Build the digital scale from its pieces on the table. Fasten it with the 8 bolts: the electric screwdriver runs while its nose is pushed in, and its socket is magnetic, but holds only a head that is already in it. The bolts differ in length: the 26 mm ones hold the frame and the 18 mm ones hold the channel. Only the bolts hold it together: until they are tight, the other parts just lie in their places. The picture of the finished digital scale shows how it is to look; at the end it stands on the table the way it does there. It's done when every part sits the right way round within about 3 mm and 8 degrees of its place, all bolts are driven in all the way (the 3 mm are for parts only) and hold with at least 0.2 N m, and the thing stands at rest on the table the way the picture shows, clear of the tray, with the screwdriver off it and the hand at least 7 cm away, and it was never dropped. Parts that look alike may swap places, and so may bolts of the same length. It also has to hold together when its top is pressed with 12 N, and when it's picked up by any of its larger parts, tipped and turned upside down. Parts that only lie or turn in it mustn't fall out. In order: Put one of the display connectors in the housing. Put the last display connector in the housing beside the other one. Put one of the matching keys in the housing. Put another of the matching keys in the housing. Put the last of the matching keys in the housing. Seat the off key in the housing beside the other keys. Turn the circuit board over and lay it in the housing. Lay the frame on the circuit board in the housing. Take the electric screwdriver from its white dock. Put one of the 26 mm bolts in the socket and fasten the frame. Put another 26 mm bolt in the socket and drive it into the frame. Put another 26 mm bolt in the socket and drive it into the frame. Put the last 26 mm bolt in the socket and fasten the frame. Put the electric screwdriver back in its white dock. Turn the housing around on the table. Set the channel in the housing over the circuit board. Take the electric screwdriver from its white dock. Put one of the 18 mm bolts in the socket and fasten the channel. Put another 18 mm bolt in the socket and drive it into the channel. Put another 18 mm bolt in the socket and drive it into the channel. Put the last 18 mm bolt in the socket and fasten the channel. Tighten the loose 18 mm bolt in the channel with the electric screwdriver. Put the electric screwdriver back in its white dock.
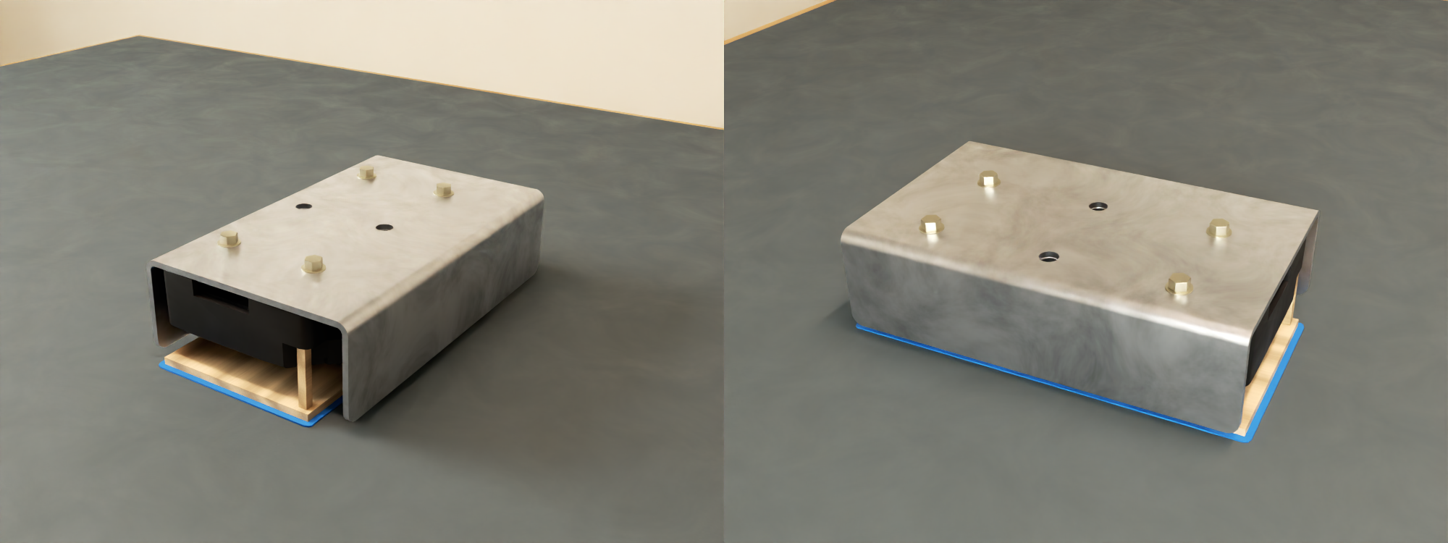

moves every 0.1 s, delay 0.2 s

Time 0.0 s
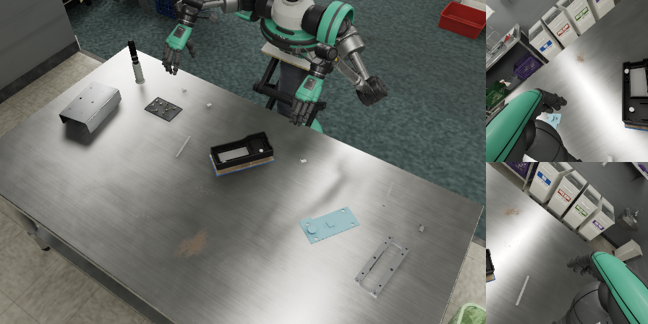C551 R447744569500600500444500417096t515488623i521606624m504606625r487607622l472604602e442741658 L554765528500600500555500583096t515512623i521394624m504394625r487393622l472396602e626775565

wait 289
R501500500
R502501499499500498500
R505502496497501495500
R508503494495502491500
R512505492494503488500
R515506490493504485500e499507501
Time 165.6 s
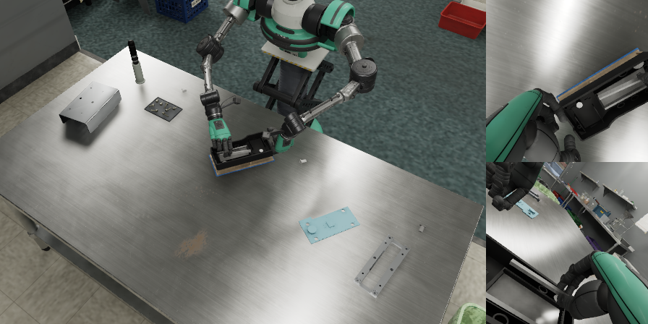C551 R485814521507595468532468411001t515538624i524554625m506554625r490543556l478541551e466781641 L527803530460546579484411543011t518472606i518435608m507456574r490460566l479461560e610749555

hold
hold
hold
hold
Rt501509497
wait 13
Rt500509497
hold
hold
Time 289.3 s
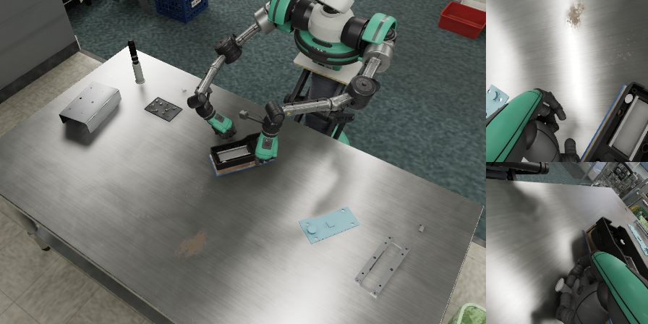C551 R482836564500600498597500476002t518535606i519559608m506544566r490541559l479540553e485784645 L517801509491587548516453587018t517476607i517430608m506456574r490460566l478461560e606753538

R503471492502509495500 L507484498499504503500
R504466486502516491500 L509482496499505504500
R506462482503520488500 L510479496500505504500
R506462481503522486500 L510478496500506504500
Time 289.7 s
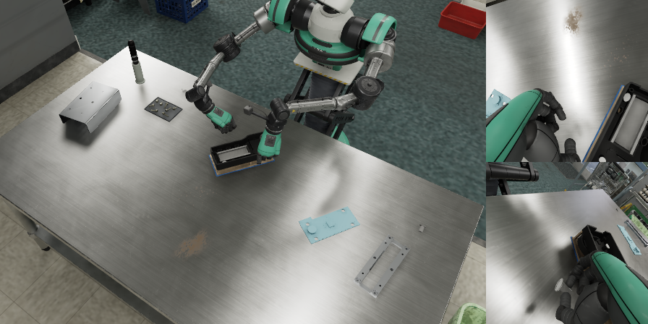C551 R483825562505600500594495466002t518535606i518559607m506544566r490541559l479540553e484782644 L519795508490587548523455587018t517476607i517430608m506456574r490460566l478461560e611752535

R505464482503523486500 L510478496499506504500
R504465483503523486500 L510478496500506504500
R506466483503522486500 L510477496500506505500
R508468483503522487500e497499505 L511477495499506505500
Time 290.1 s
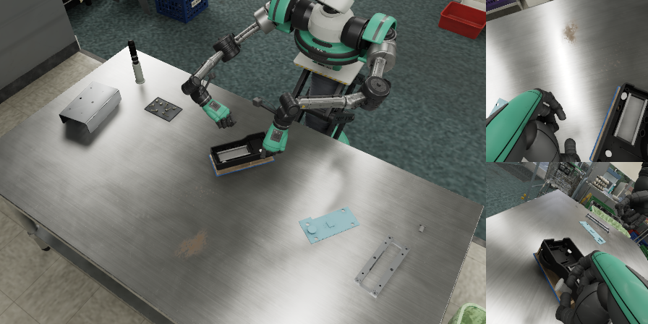C551 R486808554525597500575480436002t518535606i518559607m506544566r490541559l479540553e484780642 L524786506489587548533458585018t517476607i517430608m506456574r490460566l478461560e617750533

R510471483503523487500 L511477495499507505500
R511474484503523486500 L510477496500508506500e513493497
R512476484503523486500 L509478497500509507500
R513478484503523486500 L509478498499510508500
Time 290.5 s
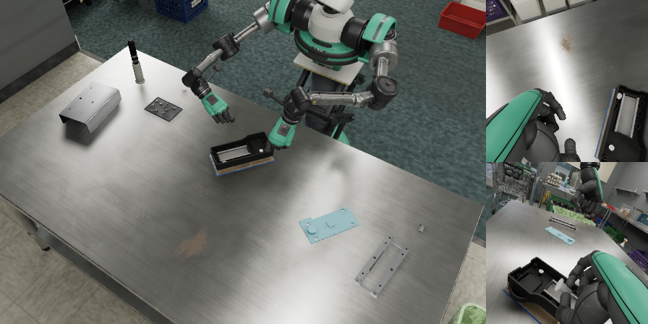C551 R490795546543590493544472414001t519535606i518559607m506544566r490541559l479540553e483781645 L528776504487587548545462581018t517476607i517430608m506456574r490460566l478461560e623747532

R515481484503523486500 L507480499499510508500
R516483484503523486500 L506482498499510507500
R517486484504523486500 L504486500499510507500
R518489484504523487500 L503489501499510508500
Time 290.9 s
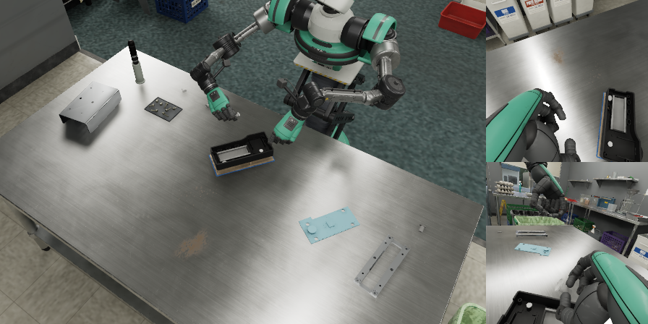C551 R497785538556580480506472404001t519535606i518559607m506544566r490541559l479540553e483783648 L532767503484586549560469574018t517476607i517430608m506456574r490460566l478461560e627747531

R520491483503523487500 L501493503499510508500
R521492484503523486500 L499496504499511508500
R523496484503523486500 L497499505499510508500
R524498483503523486500 L496503506499510507500
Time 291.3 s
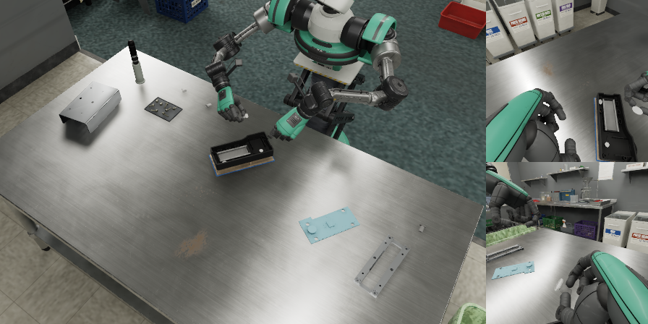C551 R505780530562570464468480407001t519535606i518559607m506544566r490541559l479540553e484785649 L532762504482585549574478564018t517476607i517430608m506456574r490460566l478461560e630749531

R526501482503523486500 L495508509500509506500
R527503483503523486500 L495513512500507505500
R526504484504523486500 L496514512500504504500
R526502484504523487500 L497512510
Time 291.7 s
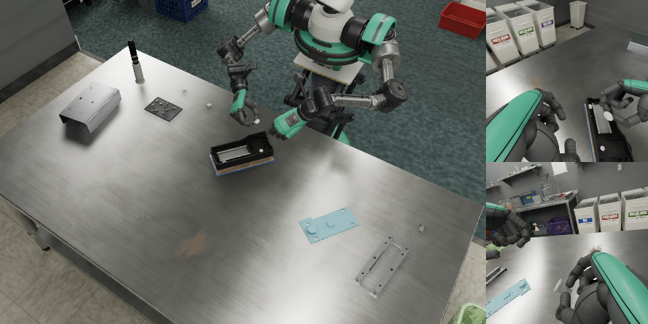C551 R516779522560559446436495424001t519535606i518559607m506544566r490541559l479540553e492791642 L530765507481584551584487553018t517476607i517430608m506456574r490460566l478461560e630754531

R523501486503520489500 L497510507
R517501489502515492500 L498507505
R510501494501509495500 L499504503
R504501498501504498500 L499501501
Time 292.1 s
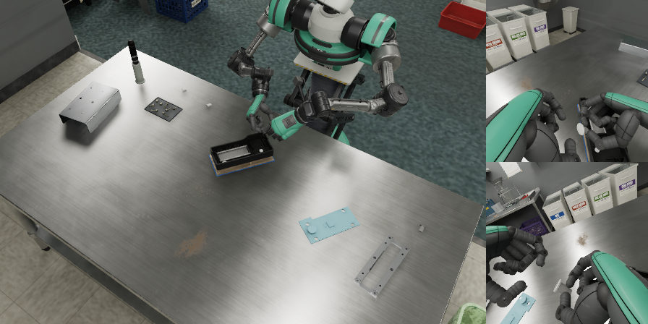C551 R526780516551552431416512447001t519535606i518559607m506544566r490541559l479540553e503797632 L529770511480583551586489551018t517476607i517430608m506456574r490460566l478461560e632757531

hold
hold
hold
hold
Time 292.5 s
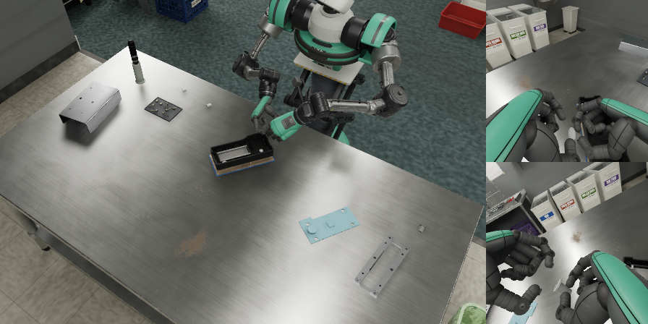C551 R528780514548551429414515452001t519535606i518559607m506544566r490541559l479540553e505797630 L528771511480583552585489551018t517476607i517430608m506456574r490460566l478461560e632757531

hold
hold
hold
hold
Rt499503499
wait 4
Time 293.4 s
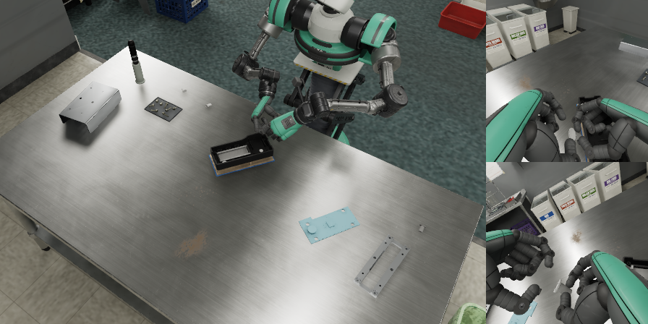C551 R528780514548551429414515452001t518535606i518559607m506544566r490541559l479540553e505797630 L528771511480583552586489551018t517476607i517430608m506456574r490460566l478461560e632757531

hold
hold
hold
Rt500503499
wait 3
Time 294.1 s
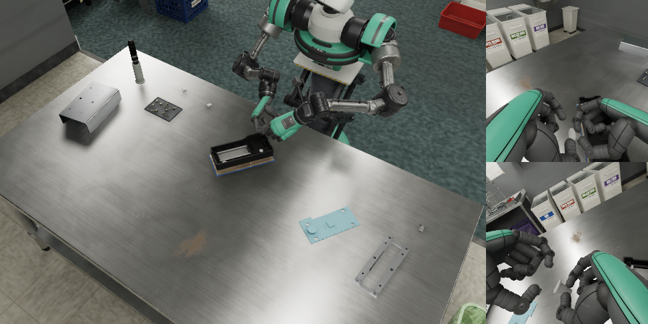C551 R528780514548551429414515452001t518535607i518559607m506544566r490541559l479540553e505797630 L528771511480583552585489551018t517476607i517430608m506456574r490460566l478461560e632757531

hold
hold
hold
hold
Ri500498499
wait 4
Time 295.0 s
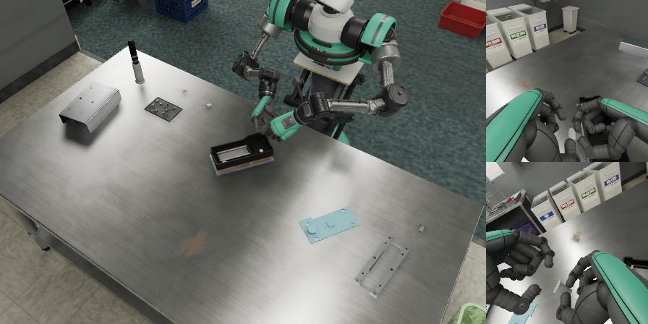C551 R528780514548551429414515452001t518535607i518559607m506544566r490541559l479540553e505797630 L528771511480583552585489551018t517476607i517430608m506456574r490460566l478461560e632757531

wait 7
Rt500503498
hold
hold
hold
hold
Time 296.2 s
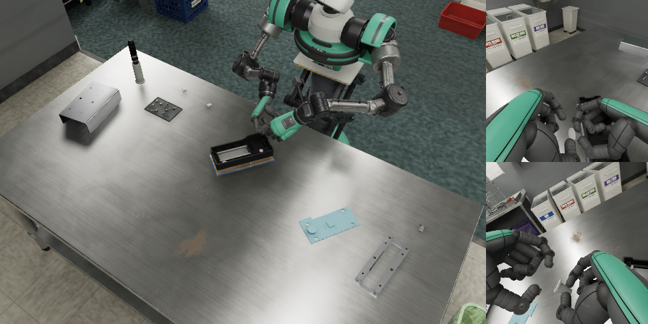C551 R528780514548551429414515452001t518536606i518559607m506544566r490541559l479540553e505797630 L528771511480583552585489551018t517476607i517430608m506456574r490460566l478461560e632757531

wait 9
L501503500503501502500
L501508499508502505500
L500511499510502506500e502510502
L499512501510502506500
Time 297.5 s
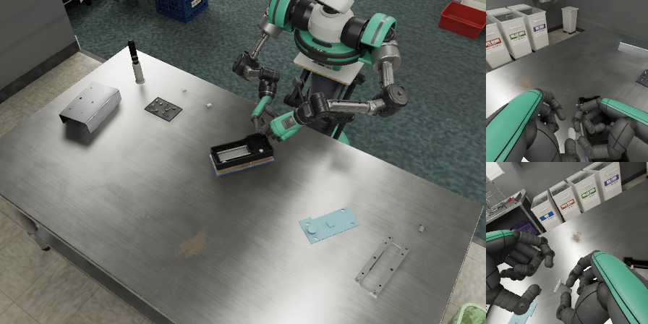C551 R528780515548551429414515452001t518536606i518559607m506544566r490541559l479540553e505797630 L529771511479581554586489549018t517476607i517430608m506456574r490460566l478461560e632759532

L499512504507501504500
L498511507
L498506506
hold
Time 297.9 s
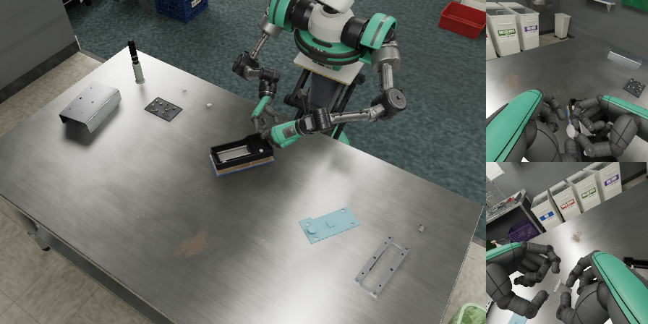C551 R528780514548551429414515452001t518536606i518559607m506544566r490541559l479540553e505797631 L528776513475572564588490546018t517476607i517430608m506456574r490460566l478461560e633763533

Rt500502499
hold
hold
hold
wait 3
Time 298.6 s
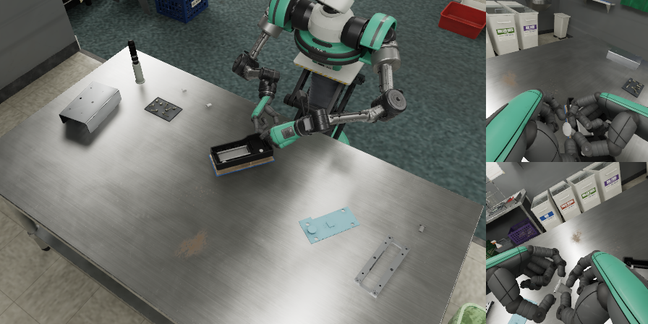C551 R528780514548551429414515452001t518536606i518559607m506544566r490541559l479540553e505797631 L527777514474572564588490546018t517476607i517430608m506456574r490460566l478461560e633764533

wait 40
L501500500
Lt501495500i501504500
Lt500497499i500503499m500500499r500499499l501500499
Lt500498499i500503499m501500497r500500497l501499498
Lt500499499i500502499l501500497
Lm500500497r500500497l500500497
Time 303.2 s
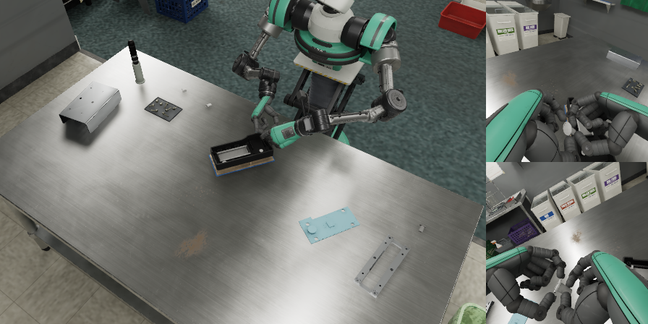C551 R528780514548551429414515452001t518536606i518559607m506544566r490541559l479540553e505797631 L528778514474572564588490546013t517473606i517433607m506456573r490460565l479461559e633764533

Lt500499500m500500497l500500498
Lt500498500i500502500r500499498l500499498
hold
Lm500500499r500499499
Lt500498500i500502500r500499499
hold
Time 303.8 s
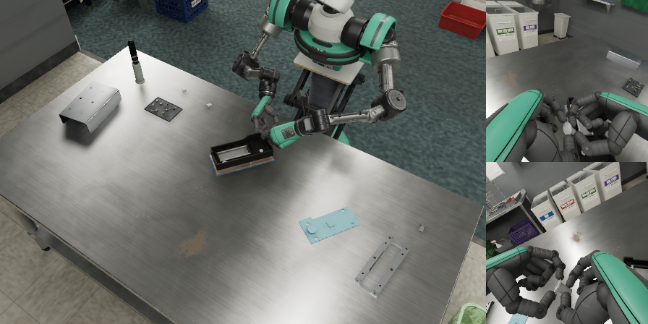C551 R528780514548551429414515452001t518536606i518559607m506544566r490541559l479540553e505797631 L528778514474572564588490546009t517471606i518436607m506456569r490459561l479460555e633764533

Lt501498500
Li500502500
hold
L500500500
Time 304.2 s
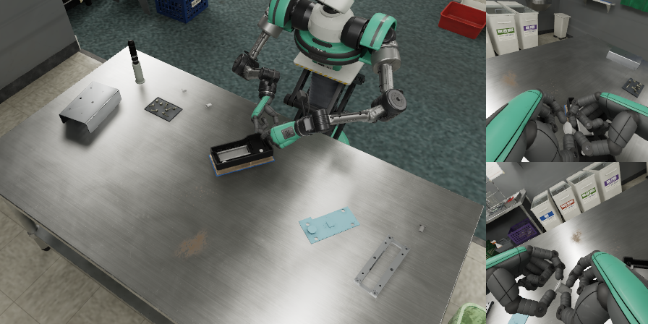C551 R528780515548551429414515452001t518536606i518559607m506544566r490541559l479540553e505797631 L528777514474572564588490546008t517470606i518437608m506456568r490459561l479460555e633764533

L501499500t500498499i501503499
hold
hold
L500499500
